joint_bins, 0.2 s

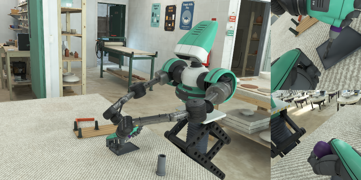R joints 74 9 -76 46 112 -109 -56, 419 -38 71, -64 -33 -70, -41 91 -5, 0, tips 35 63 103, 20 35 71, 5 36 68, -9 33 63, -22 32 59. L joints 82 24 -89 54 115 -57 -64, 608 72 36, 0 1 -100, -14 99 1, 0, tips 21 -44 81, 17 -48 125, 6 -43 74, -10 -40 66, -22 -39 60. Torso joints 227. Base. Camera 1137 1141 686, -49 -84 -25, -87 49 5

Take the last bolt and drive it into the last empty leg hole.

127 138 123 146 129 141 128 0 128 128 128 128 128 128 128 128 128 128 128 128 128 128 128 128 128 128 129 128 128 128 0 128 128 128 128 128 128 128 128 128 128 128 128 128 128 128 128 128 128 128
